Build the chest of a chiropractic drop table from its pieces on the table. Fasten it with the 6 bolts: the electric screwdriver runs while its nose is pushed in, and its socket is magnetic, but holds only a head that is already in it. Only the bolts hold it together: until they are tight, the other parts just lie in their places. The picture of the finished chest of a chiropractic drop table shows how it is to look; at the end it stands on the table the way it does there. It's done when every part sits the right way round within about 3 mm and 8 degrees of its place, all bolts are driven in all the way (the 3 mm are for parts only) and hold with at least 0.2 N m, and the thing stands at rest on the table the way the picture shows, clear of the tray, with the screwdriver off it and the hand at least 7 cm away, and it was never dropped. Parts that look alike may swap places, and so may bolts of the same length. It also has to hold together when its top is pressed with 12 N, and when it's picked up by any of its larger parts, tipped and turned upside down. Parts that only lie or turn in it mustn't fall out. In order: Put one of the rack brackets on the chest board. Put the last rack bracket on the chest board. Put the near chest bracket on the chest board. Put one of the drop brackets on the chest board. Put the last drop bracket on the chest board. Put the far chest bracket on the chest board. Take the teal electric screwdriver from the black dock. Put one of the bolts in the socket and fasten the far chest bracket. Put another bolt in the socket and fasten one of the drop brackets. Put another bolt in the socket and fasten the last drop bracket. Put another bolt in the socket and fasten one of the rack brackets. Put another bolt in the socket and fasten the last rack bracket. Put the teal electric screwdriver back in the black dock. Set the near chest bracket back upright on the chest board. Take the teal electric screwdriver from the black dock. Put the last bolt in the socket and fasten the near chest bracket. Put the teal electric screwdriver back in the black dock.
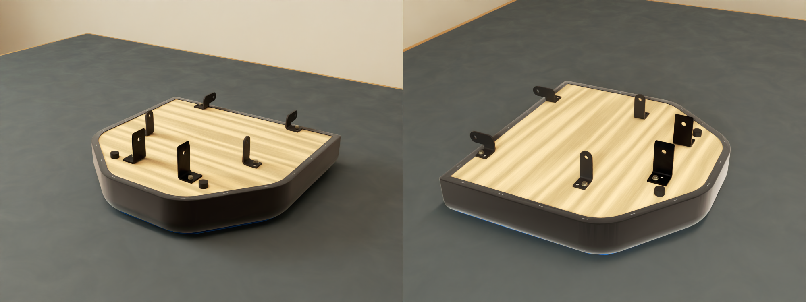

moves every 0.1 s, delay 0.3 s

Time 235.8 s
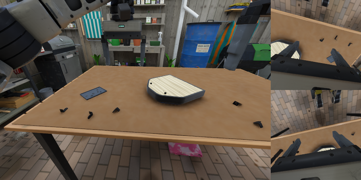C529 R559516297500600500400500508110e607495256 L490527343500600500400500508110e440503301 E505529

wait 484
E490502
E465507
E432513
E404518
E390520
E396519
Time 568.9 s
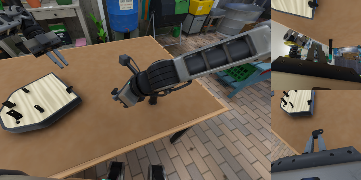C550 R480581311436571529543502590015e584518297 L427570342563564457566485573012e395530294 E504550

L532500495518512471500e497514496
L532502490519510471500
L532502486520508471500
L532504479521506472500
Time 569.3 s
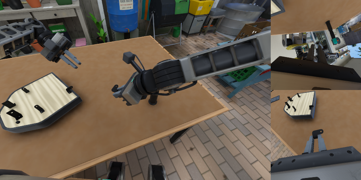C550 R481578312433568530541501591015e586518295 L441568340578544456562439549012e395536293 E504550

L531508474521504472500
L531510470520503474500
L531510469518501477500
L529508473514500483500
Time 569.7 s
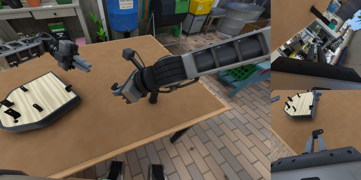C550 R481577312433568530541501591015e586517295 L456569332588522457532407520012e390543287 E504550

L525506480509500489500
L518504487504500495500
L512502491
L506500496500500500500
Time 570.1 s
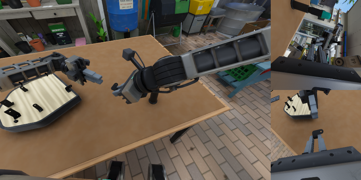C550 R481577312433568530541501591015e586517295 L468573320591507459507400499012e387550281 E504550

hold
hold
hold
hold
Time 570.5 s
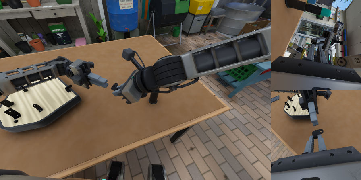C550 R481577312433568530541501591015e586517295 L472573318591506459505400498012e387551280 E504550

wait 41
L502500498
L505500497
L509500494
L512501492
L513501493
L512500494
